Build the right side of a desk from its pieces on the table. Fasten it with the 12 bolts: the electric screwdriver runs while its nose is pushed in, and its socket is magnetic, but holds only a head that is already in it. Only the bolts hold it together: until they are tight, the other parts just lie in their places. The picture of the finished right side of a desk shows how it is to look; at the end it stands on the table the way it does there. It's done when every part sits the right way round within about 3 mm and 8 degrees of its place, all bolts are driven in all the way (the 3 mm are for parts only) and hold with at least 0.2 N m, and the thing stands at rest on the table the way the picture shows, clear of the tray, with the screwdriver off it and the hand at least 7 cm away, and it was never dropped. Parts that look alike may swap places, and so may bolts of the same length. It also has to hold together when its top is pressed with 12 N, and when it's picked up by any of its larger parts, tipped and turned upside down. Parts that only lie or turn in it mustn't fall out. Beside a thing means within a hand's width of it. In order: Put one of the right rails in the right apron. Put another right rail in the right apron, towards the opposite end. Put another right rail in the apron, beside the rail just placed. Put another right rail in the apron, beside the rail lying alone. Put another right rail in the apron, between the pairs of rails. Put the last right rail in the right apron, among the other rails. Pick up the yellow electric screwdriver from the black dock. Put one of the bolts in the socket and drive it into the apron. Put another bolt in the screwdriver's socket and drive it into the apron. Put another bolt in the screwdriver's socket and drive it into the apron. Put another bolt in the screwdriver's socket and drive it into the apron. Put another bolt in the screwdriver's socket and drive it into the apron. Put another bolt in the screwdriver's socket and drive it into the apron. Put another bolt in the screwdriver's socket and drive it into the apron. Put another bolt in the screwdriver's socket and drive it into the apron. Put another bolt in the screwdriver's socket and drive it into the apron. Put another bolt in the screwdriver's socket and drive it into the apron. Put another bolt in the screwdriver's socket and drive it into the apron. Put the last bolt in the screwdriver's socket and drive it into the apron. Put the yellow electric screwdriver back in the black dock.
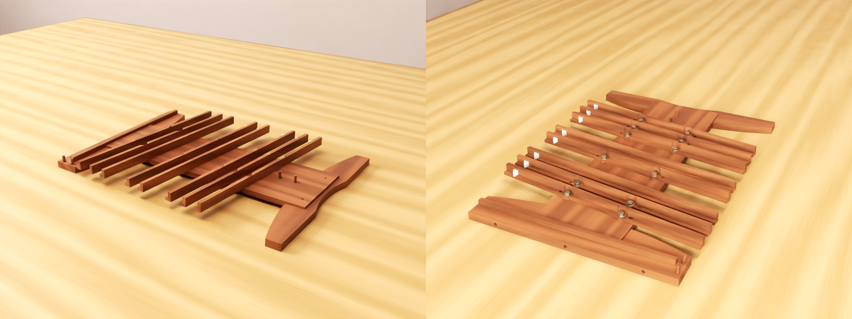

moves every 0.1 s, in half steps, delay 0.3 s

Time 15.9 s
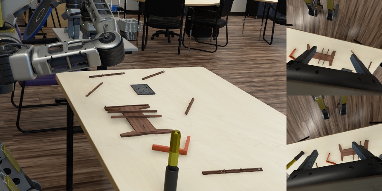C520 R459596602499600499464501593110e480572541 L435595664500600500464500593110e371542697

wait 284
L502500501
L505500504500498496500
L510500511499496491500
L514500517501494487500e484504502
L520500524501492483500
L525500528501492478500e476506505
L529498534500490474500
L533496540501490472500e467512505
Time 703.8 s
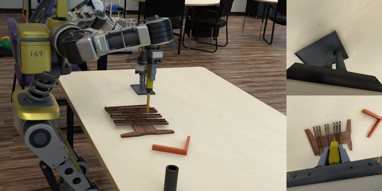C520 R517630657501600500537500407030e518565585 L511680775503600499540500591011e447590764

L511500494
L514500493
L514500493
L511500496
L508502497
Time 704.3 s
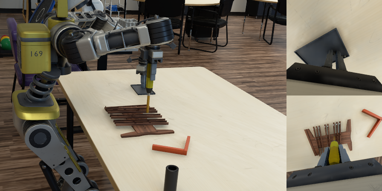C520 R517630657501600500537500407030e518565585 L513680774503600499540500591011e449591763

hold
hold
L500502500500500500489
hold
hold
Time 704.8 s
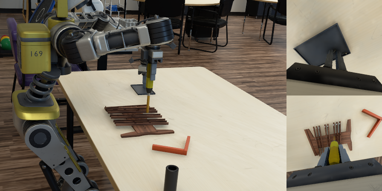C520 R517630657501600500537500407030e518565585 L516680773503600499540500592011e451592761

hold
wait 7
R499500506504500502500 L501498498
R498502519509500504500 L500494496
R496504540522500509500 L497484492500502500500e497480503
R491508566538500514500 L494474489498508499500
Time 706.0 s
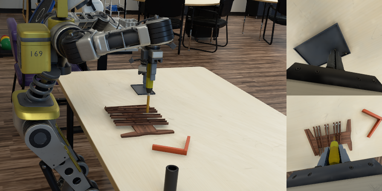C520 R517630657501600500537500407030e518565585 L516680773503600499540500592001e451592761

R490510589549500519500 L495472481496520498500
R491512603558500523500 L491478475494538498500
R492508599558500523500 L492484468493554495500
R494504580549500519500 L489490465492568492500
R495500557536502513500 L489496465494578489500
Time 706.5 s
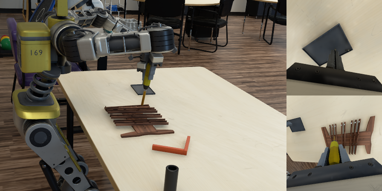C520 R515632673489595530535533412030e520572585 L514675769504600497550501586001e449588762

R497498532521502507500 L491498466493582486500
R499498513509500504500 L489498465493580486500
L492496464494580484500
R499498502 L491496466494580482500
L489496465495580481500
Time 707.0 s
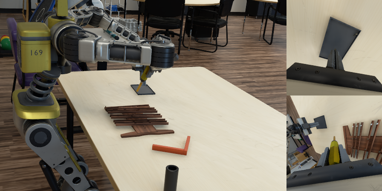C520 R514634689478577559528563428030e522585585 L512673760508599487593498536001e443587766

L489498465495580476500
L489498465496580474500
L489498465498578475500
L489498465498578473500e484506506
L489496465497578471500
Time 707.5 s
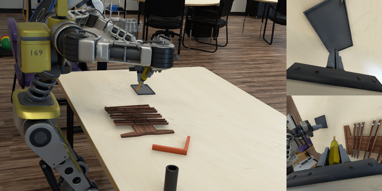C520 R514634690477577560528564428030e522586585 L509672750512596475591479464001e437590769

L491496466498576469500
L490496463499576467500
L490496463500576465500
L489494465501574463500
L489494465501572461500
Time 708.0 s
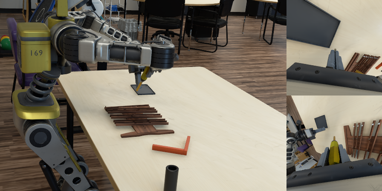C520 R514634690477577560528564428030e522586585 L506671741515592464537461415001e433592771

L491494466502572460500
L491494466503572458500
L491494466504572456500e488508503
L491494466504570454500
L491494466506564457500
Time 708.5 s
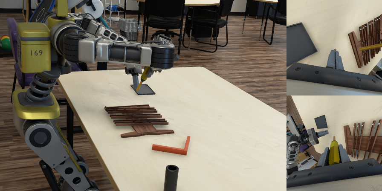C520 R514634690477577560528564428030e522586585 L504670731519587454461463415001e428596772

L492496468504556460500
L495498476503544468500
L497498486502530479500
L497498492500516489500
L498500495500506496500
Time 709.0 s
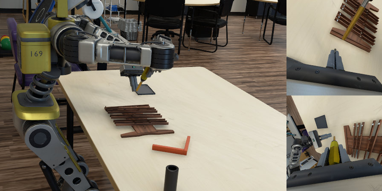C520 R514634690477577560528564428030e522586585 L501668722522581445412492453001e424600772

L500500500
hold
hold
hold
hold
hold
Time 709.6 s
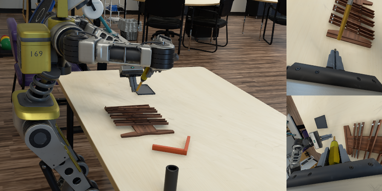C520 R514634690477577560528564428030e522587585 L501668721522579444407499463001e424601772

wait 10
L500500496
L501500494
L503502488
L505502483
L505500478
L507498479
L505494483
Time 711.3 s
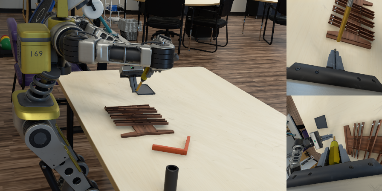C520 R514634690477577560528564428030e522587585 L502668719522579444407499463001e425601772

L503492488
L501488492
L503488493
L504490491
L505488489
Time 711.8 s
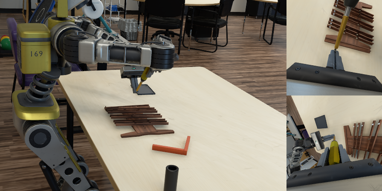C520 R514634690477577560528564428030e522587585 L503667715522580444407499463001e427601771

R497500501502500501500 L505486489
L505486489
hold
R497504503 L502490490
L503492493
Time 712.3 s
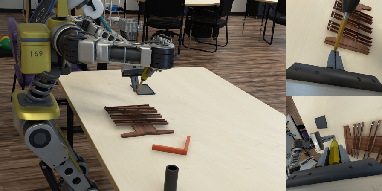C520 R514633689477577560528564428030e521586585 L503665713522580445407499462001e428600771

L502494494
L502498496
L500500500
L500500500
L500500500
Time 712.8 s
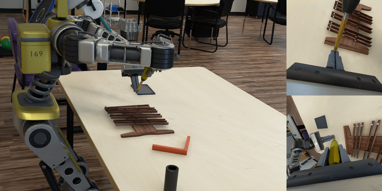C520 R514633689477577560528564428030e521586585 L503665713522580445407499462001e428600771

hold
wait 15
L500498500
L499502502
L498506506
L495510511
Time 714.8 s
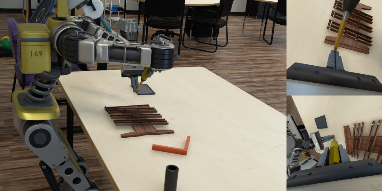C520 R514633689477577560527564428030e521586585 L503666714522580444407499463001e428600771

L494512519
L494510524
L493506525
L493504521
L494502515
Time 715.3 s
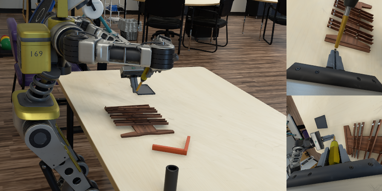C520 R514634690477577560527564428030e522587585 L502667716522579443407499463001e426601772

L496502509
hold
hold
hold
hold
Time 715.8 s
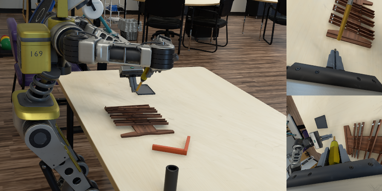C520 R514634690477577560527564428030e522587585 L501668721522579444407499463001e424601772

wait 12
L502500496
L501500492e509492499
L503498484
L505496478
L506496476
L505494478
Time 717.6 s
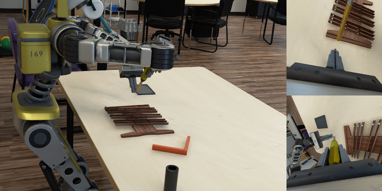C520 R514634690477577560527564428030e522587585 L501669720522580444407499463001e424601772

L502494486
L501492494
hold
hold
hold
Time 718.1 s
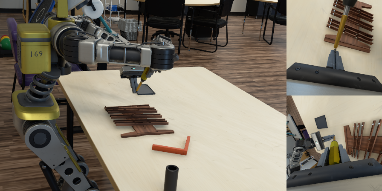C520 R514634690477577560527564428030e522587585 L502667715522580444407499463001e427600772

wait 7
L503500499
L503498497
L504494495
L505492493
L503490493
L504488491
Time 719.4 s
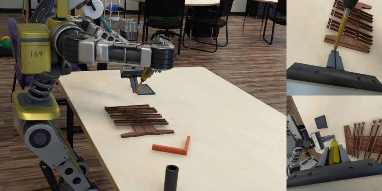C520 R514634690477577560527564428030e522587585 L503667714522580444407499463001e427600772

L505486489
L505486489
L505488489
L506490492
L505492493
